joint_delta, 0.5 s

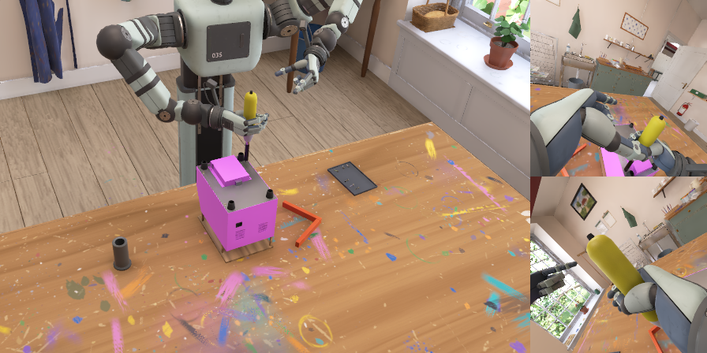R joints 119 36 24 115 -52 16 5, 523 -28 332, 3 100 4, 100 -3 -2, 0, tips 12 46 97, 18 40 104, 3 36 102, -9 36 101. L joints 151 40 32 124 -7 12 23, 508 35 422, 10 -94 -34, -99 -10 0, 61, tips 13 11 103, 13 -89 104, 5 -37 62, -8 -34 55. Torso joints 722. Base. Camera 1753 -579 1218, -71 32 -63, 37 93 7

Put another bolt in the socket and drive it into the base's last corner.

R500500498499501497499501t505518489i497483491m501496498r500498499 L491487507499498513505481t500484501i500510501m500500500r500500499 B500500500
